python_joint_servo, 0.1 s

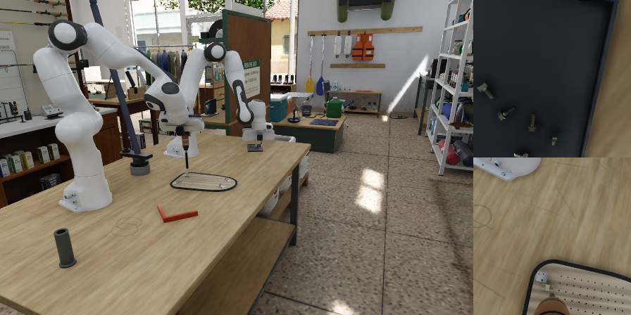R joints 26 -16 28 154 68 38 71, 287 14 235, -18 55 -82, 95 31 0, 33. L joints -40 22 5 145 -9 12 -86, 432 605 30, 0 0 -100, 86 51 0, 8. Camera 1134 -1221 605, -40 86 -32, 91 42 -2
right.servo_j([0.460, -0.287, 0.485, 2.692, 1.185, 0.669, 1.246])
right.gripper.move(0.033)
left.servo_j([-0.694, 0.390, 0.085, 2.539, -0.157, 0.217, -1.504])
left.gripper.move(0.008)

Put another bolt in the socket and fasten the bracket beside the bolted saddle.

right.servo_j([0.460, -0.289, 0.485, 2.693, 1.183, 0.670, 1.248])
right.gripper.move(0.023)
left.servo_j([-0.699, 0.398, 0.087, 2.536, -0.167, 0.212, -1.523])
left.gripper.move(0.009)
